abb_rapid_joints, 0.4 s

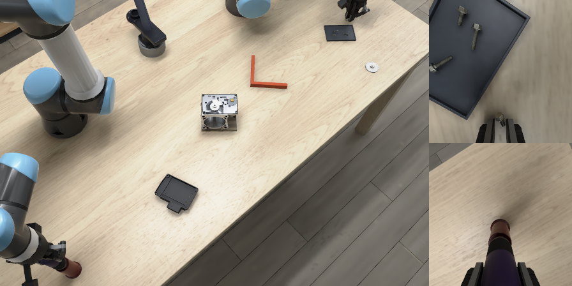R joints -44 5 109 114 91 -14, 510 -668 189, 0 0 -100, -50 -86 0, 35. L joints -56 10 134 144 90 27, 399 680 26, 0 1 -100, -99 14 0, 12. Camera 916 -481 1163, -34 30 -89, 66 75 0
T_ROB_R: MoveAbsJ [-44.0,4.9,108.8,113.5,90.5,-13.7], vmax, fine, tool0;
T_ROB_R: g_MoveTo 35.2;
T_ROB_L: MoveAbsJ [-55.5,10.0,133.7,143.9,90.2,26.5], vmax, fine, tool0;
T_ROB_L: g_MoveTo 12.1;

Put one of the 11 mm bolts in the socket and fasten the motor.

T_ROB_R: MoveAbsJ [-44.0,4.9,108.8,113.5,90.6,-13.7], vmax, fine, tool0;
T_ROB_R: g_MoveTo 22.8;
T_ROB_L: MoveAbsJ [-55.5,9.9,133.7,143.7,90.2,26.6], vmax, fine, tool0;
T_ROB_L: g_MoveTo 0.1;
